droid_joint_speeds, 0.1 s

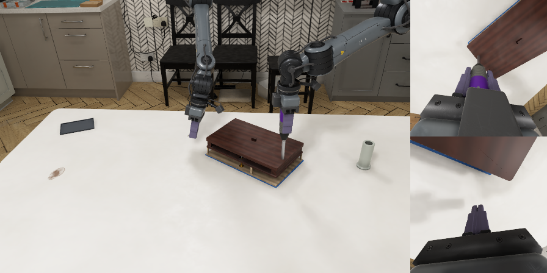R joints -22 23 -34 77 11 -38 100, 210 -253 57, 27 -9 -96, 90 39 21, 2. L joints -19 19 -30 106 -30 -79 8, 223 124 210, 0 0 -100, -83 -55 0, 35. Torso joints 748. Base. Camera 1175 450 812, -70 -47 -54, -53 85 -5

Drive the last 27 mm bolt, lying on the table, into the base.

[0.05, 0.15, -0.38, 0.00, 0.45, 0.33, -0.50, 1.00, -0.01, 0.00, 0.01, 0.00, 0.00, 0.00, -0.01, 0.73, 0.000, 0.000, 0.000, 0.00]
